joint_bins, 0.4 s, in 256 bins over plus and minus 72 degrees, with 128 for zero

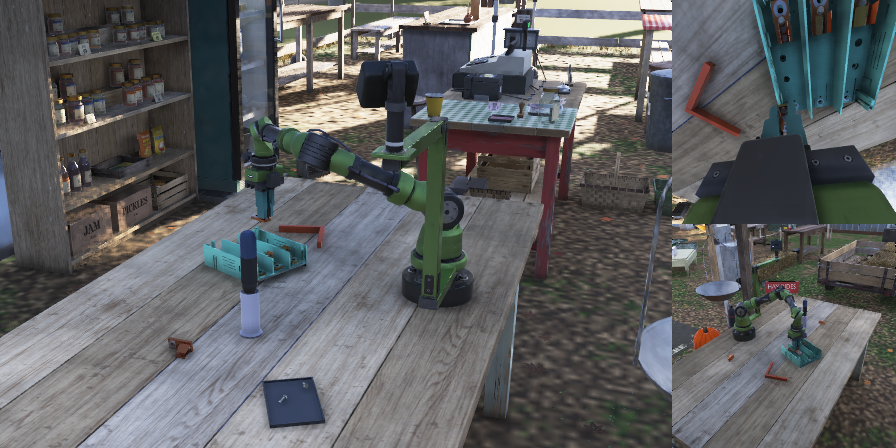R joints -30 64 -79 80 30 103 124, 486 -90 117, 0 1 -100, 40 92 0, 12. Camera -346 1702 771, 32 -89 -33, -94 -34 1

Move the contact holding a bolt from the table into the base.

129 132 130 123 132 127 132 1
